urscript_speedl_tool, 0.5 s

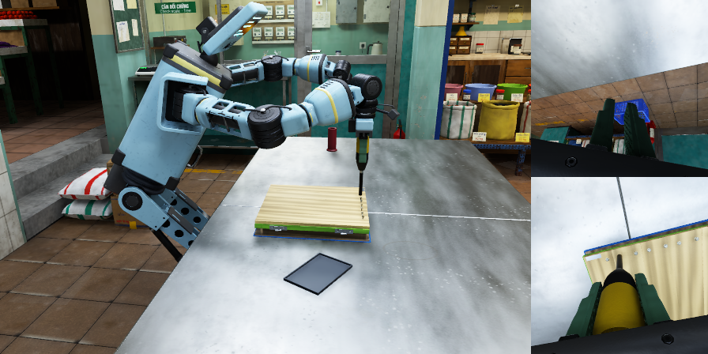R 282 392 1257, 0 100 0, -18 0 -98, 37. L 402 388 1995, 38 85 37, -70 0 72, 13. Base. Camera 563, -1 34 94, 100 3 0

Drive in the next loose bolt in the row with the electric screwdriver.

speedl(in_tool([0.000, 0.000, 0.000, 0.00, 0.00, 0.00]), a=5) # right
rq_move(254) # right
speedl(in_tool([0.000, 0.000, 0.000, 0.00, 0.00, 0.00]), a=5) # left
rq_move(225) # left
set_base([0.000, 0.000, 0.000])
